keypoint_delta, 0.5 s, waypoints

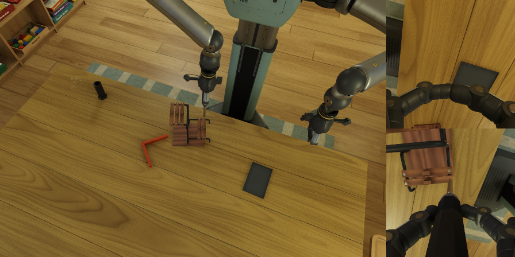R 54 921 739, -4 100 0, 2 0 100, 21, tips 0 -21 144, 23 78 145, 0 17 145, -23 77 145. L 445 882 523, 0 100 1, -19 1 -98, 0, tips 0 7 128, 23 -88 141, 0 -4 130, -23 -80 144. Base. Camera 1143, 0 85 53, 100 0 0

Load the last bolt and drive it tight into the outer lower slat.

R498507499500499514499499485t500520492i500500500m500471485 L500500500t500498499i500497498m500504497r500499500 B500500500
